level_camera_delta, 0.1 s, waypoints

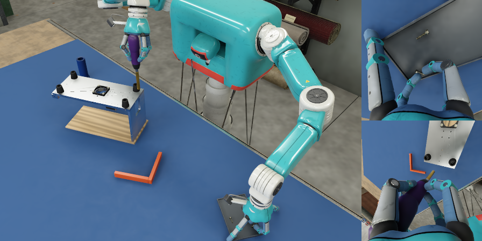R -140 574 953, -6 92 -38, 81 27 52, 23, tips 0 -23 121, 16 0 118, 0 14 118, -20 0 120. L 224 908 549, -1 100 0, -54 -1 84, 7, tips 0 10 111, 93 0 111, 0 -10 110, -96 0 109. Base. Camera 910, 0 66 75, 100 -1 0

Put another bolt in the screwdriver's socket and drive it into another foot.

R581484483499489500485t500526482i481489489m496488493r531490476 L500501500500500500502t500500500i503500497m500500500r500500500 B500500500
